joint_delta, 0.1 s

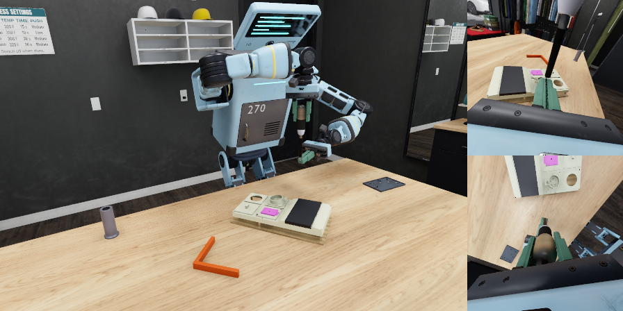R joints 123 23 -88 104 -76 94 -50, 422 -56 1099, 0 0 -100, -75 -67 0, 34. L joints 75 39 -91 112 -147 3 24, 420 -46 933, 25 -95 -21, -97 -25 -1, 2. Torso joints 464. Base. Camera 1203 -731 1294, -85 42 -31, 46 89 -5

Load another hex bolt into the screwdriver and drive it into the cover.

R501500501500501501500466 L501501501501501501500499 B500500500
